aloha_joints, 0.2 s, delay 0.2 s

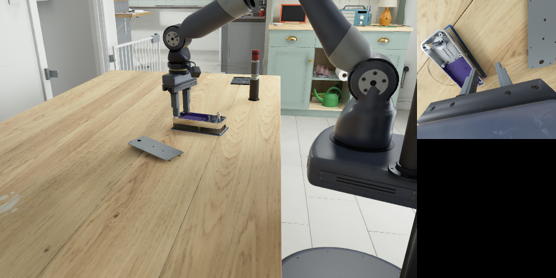R joints -9 47 71 -1 62 17, 583 81 83, 0 -3 -100, 12 99 -3, 39. Torso joints 430. Base. Camera -5 991 429, 44 -81 -38, -88 -47 0
[-0.162, 0.829, 1.238, -0.026, 1.079, 0.300, 0.36, 0.430, 0.000, 0.000, 0.000]

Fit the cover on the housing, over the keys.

[-0.201, 0.836, 1.225, -0.020, 1.078, -0.122, 0.45, 0.430, 0.000, 0.000, 0.000]
